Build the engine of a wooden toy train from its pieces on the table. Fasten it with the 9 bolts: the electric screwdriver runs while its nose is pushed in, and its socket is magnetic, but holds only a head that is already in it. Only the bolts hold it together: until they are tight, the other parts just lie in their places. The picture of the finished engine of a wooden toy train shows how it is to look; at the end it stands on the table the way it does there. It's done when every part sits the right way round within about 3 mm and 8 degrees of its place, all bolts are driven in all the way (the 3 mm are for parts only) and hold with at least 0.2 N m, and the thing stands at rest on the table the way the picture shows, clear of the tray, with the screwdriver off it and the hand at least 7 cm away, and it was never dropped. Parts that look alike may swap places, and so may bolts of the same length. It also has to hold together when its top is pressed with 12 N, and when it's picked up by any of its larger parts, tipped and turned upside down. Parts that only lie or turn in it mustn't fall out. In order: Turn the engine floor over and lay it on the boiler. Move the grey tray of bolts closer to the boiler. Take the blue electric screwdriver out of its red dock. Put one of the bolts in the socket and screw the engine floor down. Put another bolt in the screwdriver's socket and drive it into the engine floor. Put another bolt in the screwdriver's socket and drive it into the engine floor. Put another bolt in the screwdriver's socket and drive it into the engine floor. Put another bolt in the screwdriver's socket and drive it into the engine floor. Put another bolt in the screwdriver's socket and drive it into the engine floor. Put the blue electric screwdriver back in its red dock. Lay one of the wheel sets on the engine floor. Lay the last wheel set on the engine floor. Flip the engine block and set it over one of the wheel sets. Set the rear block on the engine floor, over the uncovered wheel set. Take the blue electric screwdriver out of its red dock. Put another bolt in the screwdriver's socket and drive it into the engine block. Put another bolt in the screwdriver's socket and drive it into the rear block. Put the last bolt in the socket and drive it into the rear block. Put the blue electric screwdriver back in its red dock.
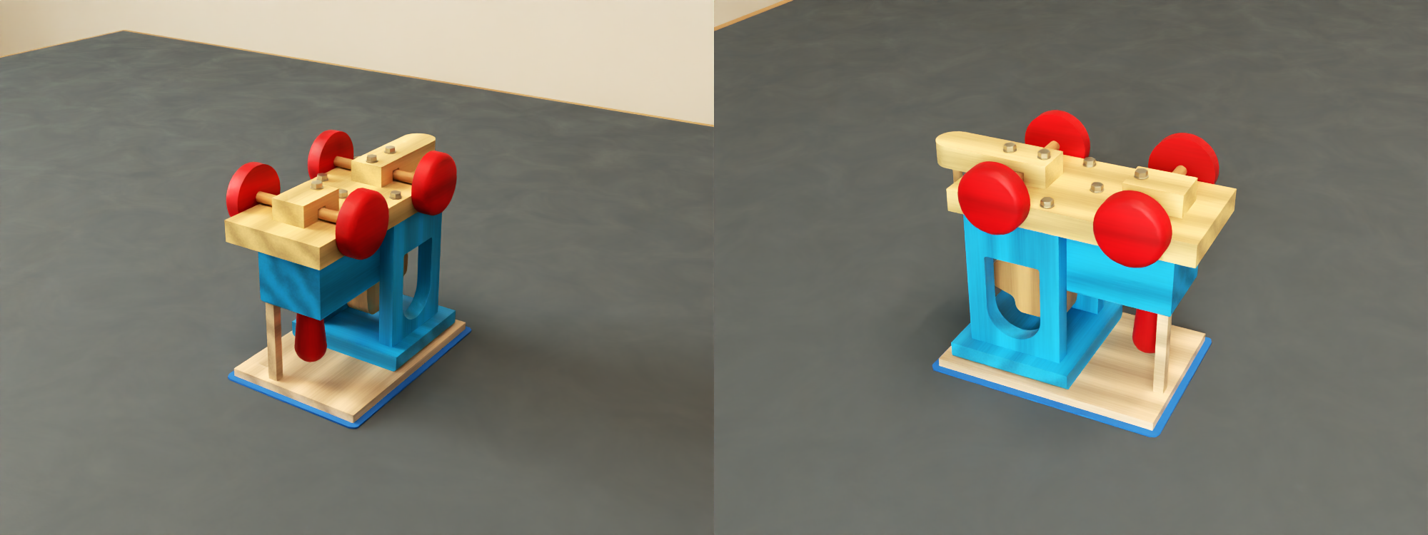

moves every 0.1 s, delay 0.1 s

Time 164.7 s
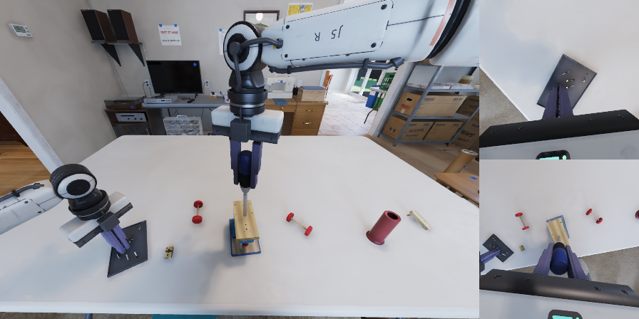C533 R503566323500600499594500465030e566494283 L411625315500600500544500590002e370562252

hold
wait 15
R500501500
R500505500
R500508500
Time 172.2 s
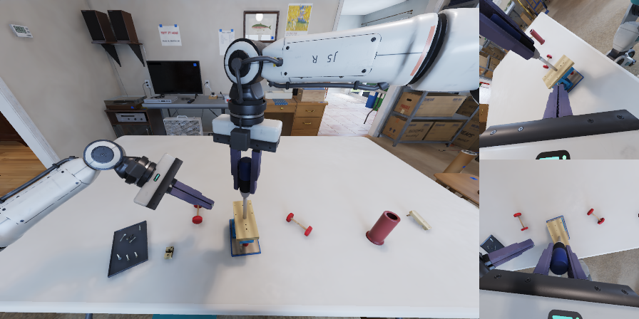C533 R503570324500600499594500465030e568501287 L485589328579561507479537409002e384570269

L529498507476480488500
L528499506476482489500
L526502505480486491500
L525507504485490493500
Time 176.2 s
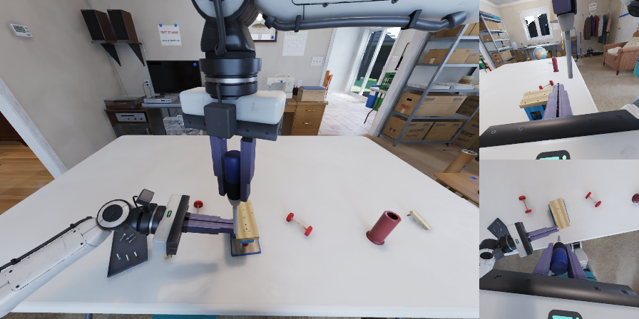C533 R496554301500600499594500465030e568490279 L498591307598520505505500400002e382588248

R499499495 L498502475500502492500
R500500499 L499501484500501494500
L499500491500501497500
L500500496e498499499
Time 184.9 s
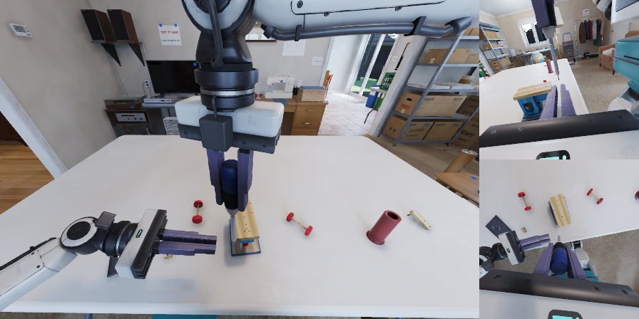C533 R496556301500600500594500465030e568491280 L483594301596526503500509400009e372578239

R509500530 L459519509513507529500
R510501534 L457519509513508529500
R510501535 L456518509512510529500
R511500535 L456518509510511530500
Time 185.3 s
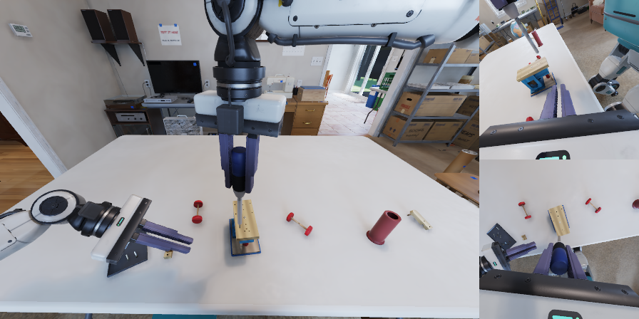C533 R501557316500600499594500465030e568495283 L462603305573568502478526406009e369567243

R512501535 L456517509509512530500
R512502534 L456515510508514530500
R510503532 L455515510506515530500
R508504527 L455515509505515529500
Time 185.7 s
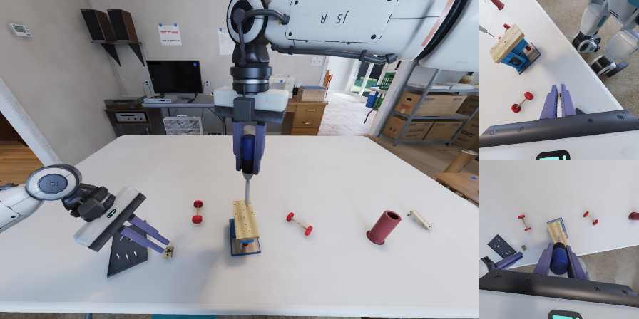C533 R506558331500600499594500465030e566500287 L442610309537593501449521416009e371565252

R506507518 L456514509503514527500
R503508510e498502502 L459512508502512523500
R501507504 L465511507501509516500
R500504501 L474508505500506509500
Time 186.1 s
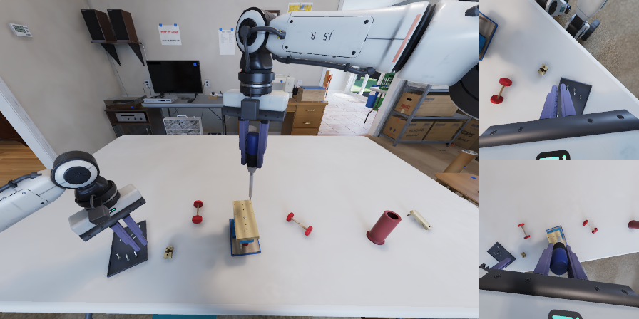C533 R507561336500600499594500465030e565502288 L425615313507600501432505427009e373564257

R500502500 L485505503500502505500
L494502501
L498500500500500500500
L500500500
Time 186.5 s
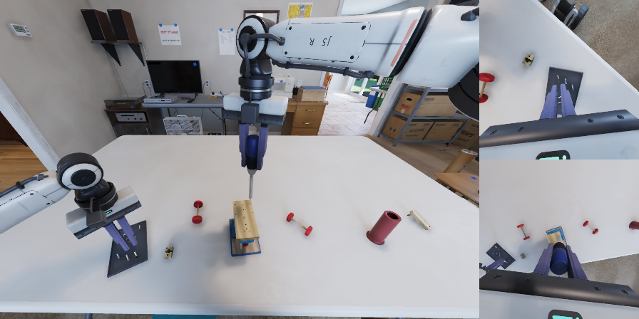C533 R507562337500600500594500465030e565502288 L419617314500600500430500429009e373564256

hold
hold
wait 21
L501501499
R500500500 L502502499
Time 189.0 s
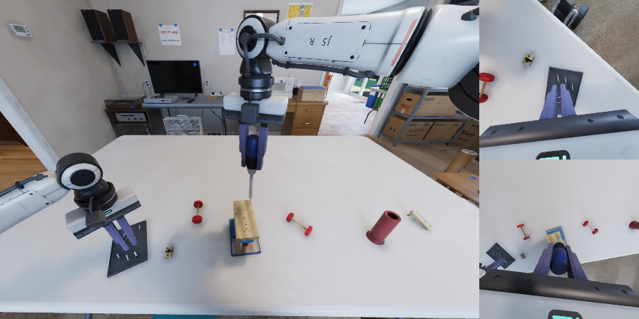C533 R507562337500600500594500465030e565502288 L420617314501600500430501429009e373564256

R500502500 L503505498
R500503501 L504508496
R500503501 L505509495
R500503500 L504509496
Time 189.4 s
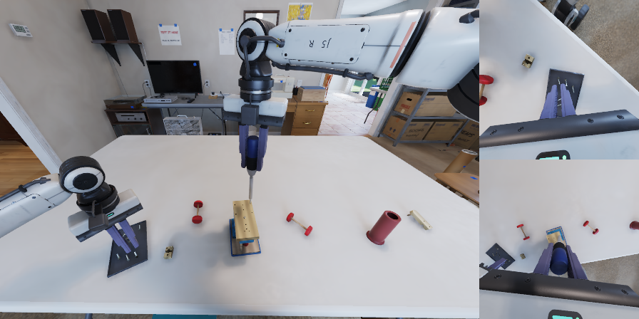C533 R507563337500600500594500465030e565503288 L421620313501600500430501429009e373565256

R500503500 L503509498500499500500
R500502500 L502508499
R500502500 L501507500
R499502500 L500505500
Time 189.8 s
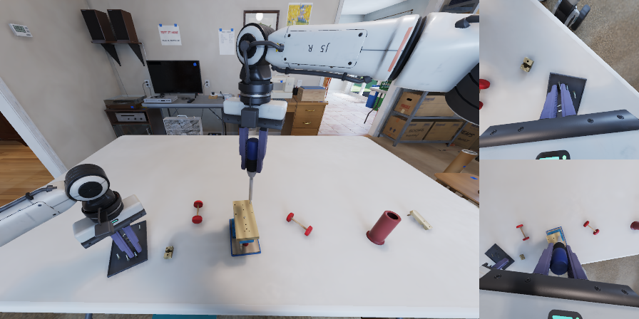C533 R507565337500600500594500465030e565503289 L422624312501600500430500428009e373567256

hold
R500500500 L500501500
L500501500500500500491
hold
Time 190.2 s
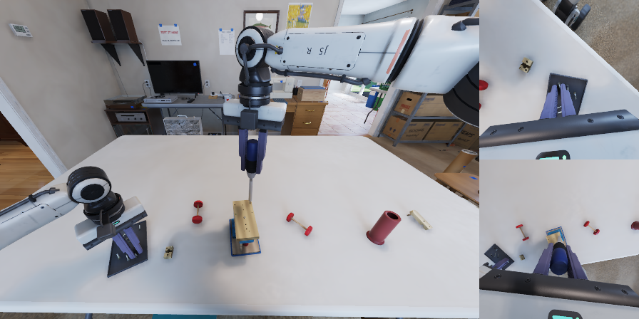C533 R507565337500600500594500465030e565503289 L422624312501600500430501428009e373567256

hold
hold
hold
hold
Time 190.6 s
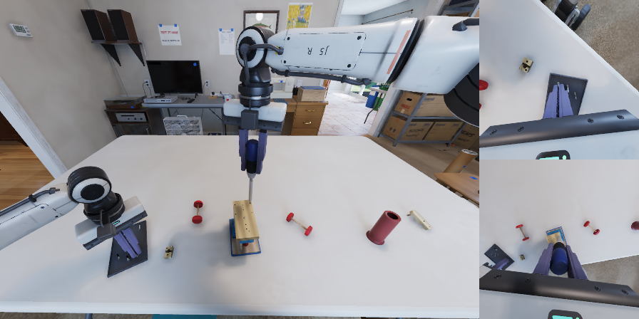C533 R507565337500600500594500465030e565503289 L422624312501600500430501428002e373567256

hold
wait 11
R500503500
R500507500
R500507500
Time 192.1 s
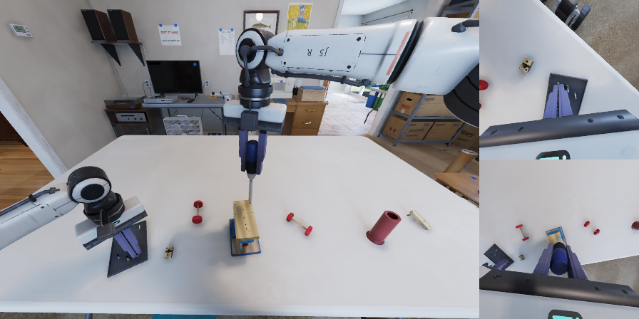C533 R507567337500600500594500465030e566504289 L422624312501600500430501428002e373567256

R500505500
R500506500
R500507500
hold
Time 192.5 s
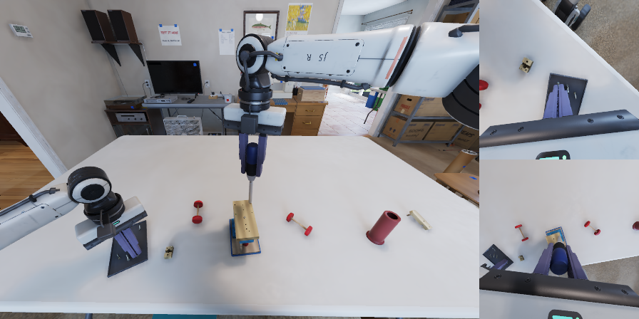C533 R507568337500600500594500465030e566504289 L422625312501600500430501428002e373567256

R500506500
hold
hold
hold
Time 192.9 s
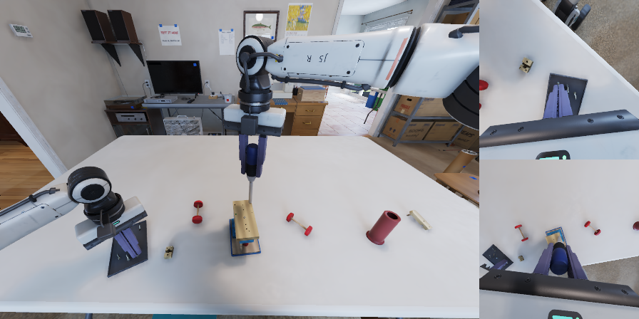C533 R507568337500600500594500465030e566504290 L422625312501600500430501428002e373567256

hold
Re502509504
R500506501
R500507501 L500500500
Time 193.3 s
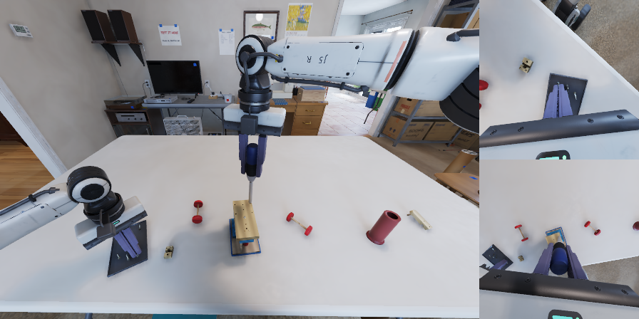C533 R507568337500600500594500465030e566506290 L422624312501600500430501428002e373567256

L500497500
R500507500 L501491501
L504482501500499499500
R500508500 L510474502500498497500
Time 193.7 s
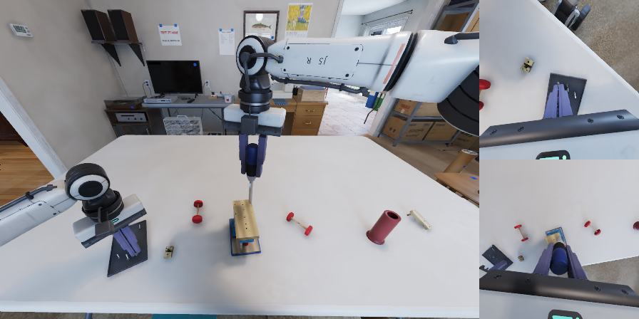C533 R507568337500600500594500465030e567506290 L423620312501600500431501428002e374566257

L518467504501494493500e502491508
L524462506500490489500
R500508501 L528459507500488485500
R500509501 L531460507499487483500
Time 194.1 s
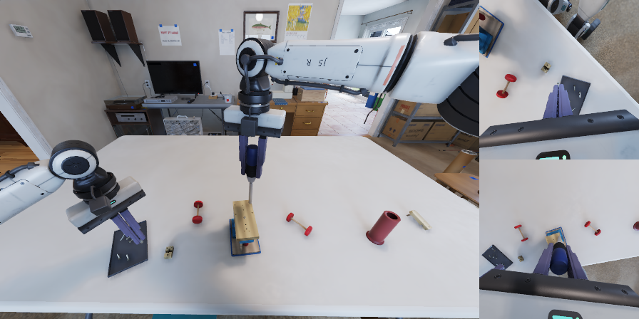C533 R507569337500600500594500465030e567506291 L433604314516599502442512420002e375563261

L534465507498486482500
L539473509497486482500
L545484510497486482500
L549492511496487481500
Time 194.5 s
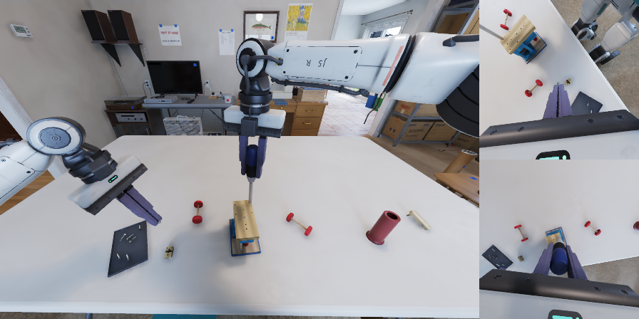C533 R507569337500600500594500465030e567506291 L450592317541591505465521409002e378564265

L551496512495487481500
L552498513495487481500
L553499513494488482500
L552498513493489482500
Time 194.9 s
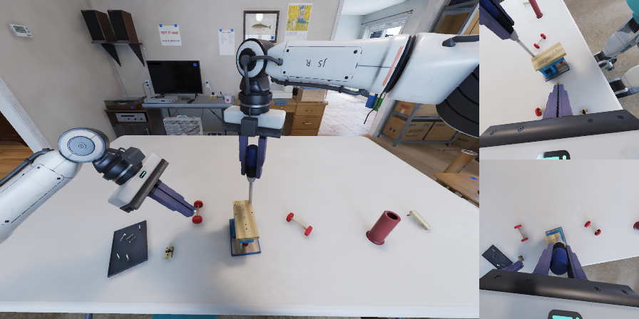C533 R507569337500600500594500465030e567506291 L473590323563577507488519402002e385572269

L552497513492489481500
L550497512492490481500
L548498511492491483500
L545501510493493485500e520518504
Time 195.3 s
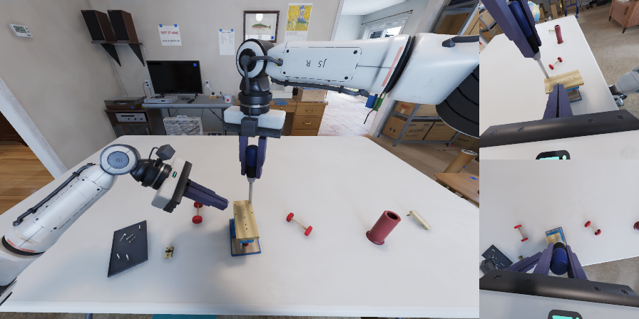C533 R507569337500600500594500465030e567506291 L495588327581558509507506400002e395582272

L537506508496495490500
L528511506498497494500
R500507500 L520514504
R500508500 L513515503
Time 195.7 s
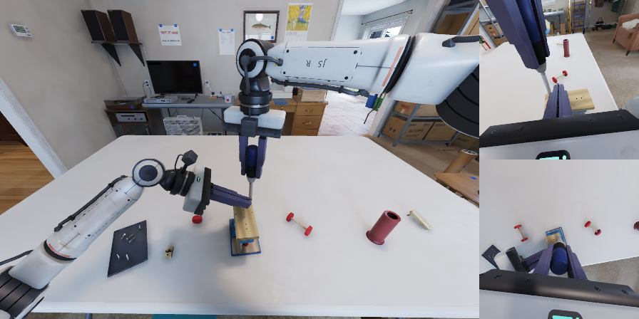C533 R507569337500600500594500465030e567506291 L509592330586550510512500401002e402587273

L507513501
L503510501
L500507501
L500505501
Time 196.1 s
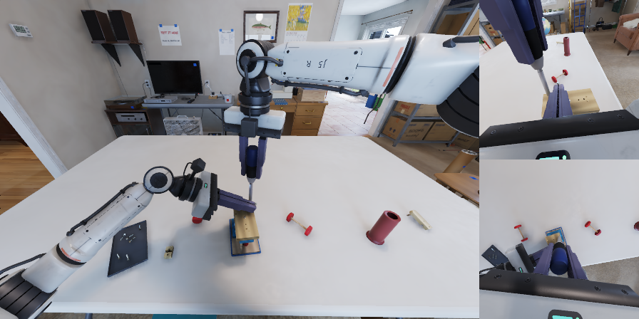C533 R507569337500600500594500465030e567506291 L511596330586550511512501401002e403589273

L500503501
L500503501
hold
hold
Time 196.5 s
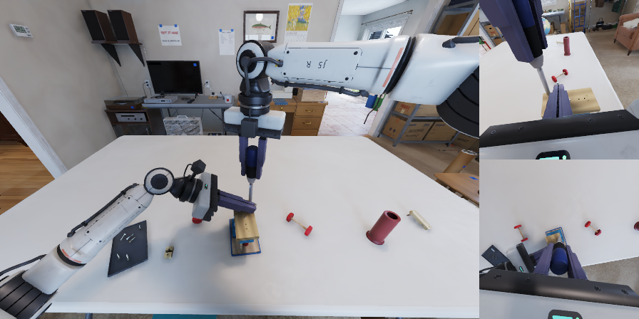C533 R507570337500600500594500465030e567507291 L511597330586549511512501401002e403589273

R500508501
hold
hold
hold
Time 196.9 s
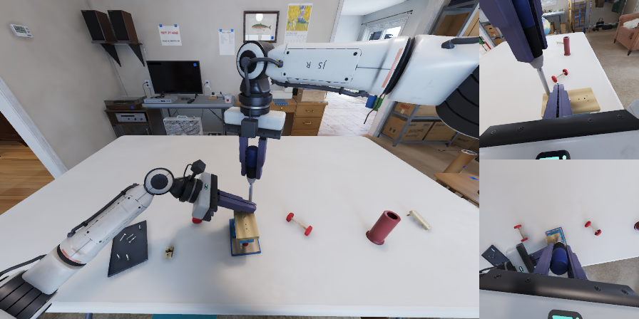C533 R507570337500600500594500466030e567507291 L511597330586549511512501401002e403589273

hold
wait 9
R500507500
R499505500
R500502500
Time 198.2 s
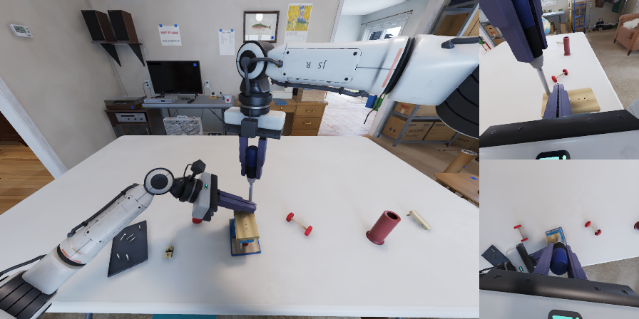C533 R507570337500600500594500465030e567507291 L511597330586549511512501401002e403589273

R500498500
R500492500 L500502501
R500485500 L500501501
R500474499 L498496500
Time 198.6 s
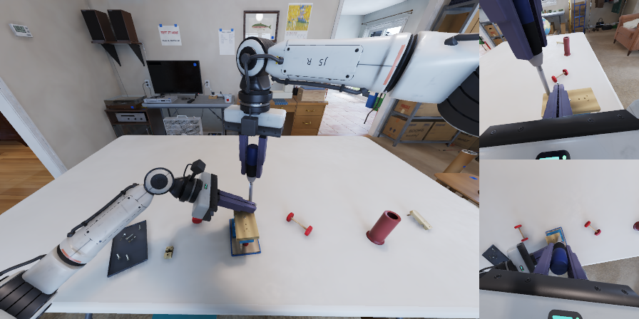C533 R507567337500600500594500465030e566505290 L511596330586549511512501401002e403589272

R499470497 L497491500500500500500
R498474493 L492487498500501497500
R496481487 L486487493501502493500
R493489478 L485492485501502491500
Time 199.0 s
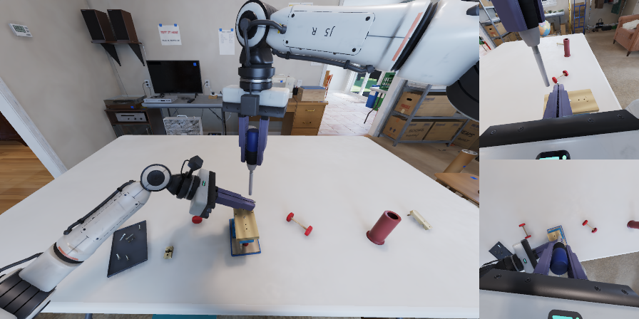C533 R507556334500600500594500465030e565501287 L508592330588547510511501401002e400589270

R491494471 L487496477501502490500
R490497469 L489499472500503489500
R490499469 L491501469500503489500
R490499468 L492502468501503489500
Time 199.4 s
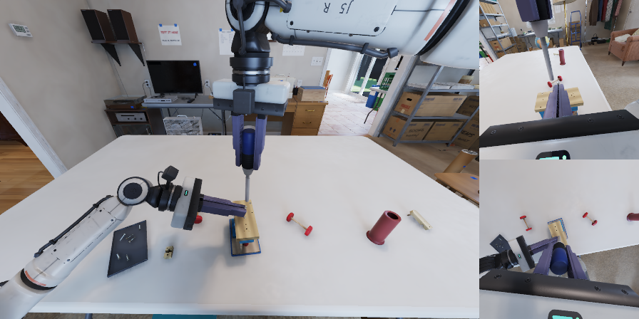C533 R503554322500600500594500465030e568497284 L502591319594533507508500400002e393594257

R490497468 L492502467501503489500
R490497468 L492502468501503489500
R490498468 L492501471500502490500
R491499472499500500500 L494501478500502492500
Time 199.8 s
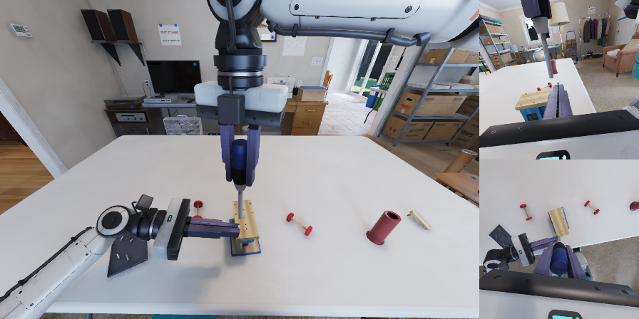C533 R498553308500600500594500465030e569493282 L499591305598517505505501400002e390599241

R493499478 L496501486500502495500
R495500486 L499500493500501498500
R498500493
hold
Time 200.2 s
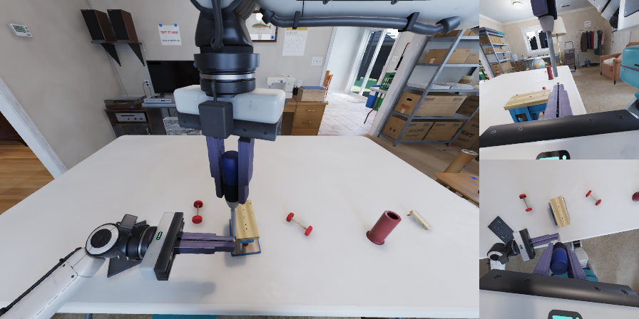C533 R496553300500600499594500465030e568492280 L497591300599511503503501400002e389600236

R500499500
hold
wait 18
R500500500
R500504501
